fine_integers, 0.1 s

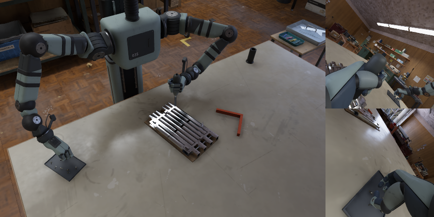R 369 -512 28, 0 0 -100, 87 49 0, 4, tips 14 27 90, 15 52 92, 5 36 62, -9 34 55. L 356 -6 179, -26 -96 11, -96 24 -10, 0, tips 31 -54 86, 16 -28 62, 4 -27 61, -8 -24 57. Base. Camera 1101 -506 939, -59 38 -71, 54 84 1
36891,-51160,2777,-15851,-27117,62,447,1442,2698,9030,1483,5178,9183,495,3632,6235,-866,3372,5542,35570,-606,17926,8941,-12928,11348,0,3054,-5384,8612,1628,-2821,6203,444,-2730,6124,-766,-2398,5736,0,0,0

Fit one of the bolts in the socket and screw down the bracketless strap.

36871,-51155,2790,-15852,-27119,62,410,1432,2703,9030,1542,5175,9117,484,3662,6233,-866,3357,5466,35588,-646,17767,8973,-12969,11330,0,2816,-6341,7971,1809,-3726,4507,458,-3636,4629,-777,-3496,4333,-4,6,5
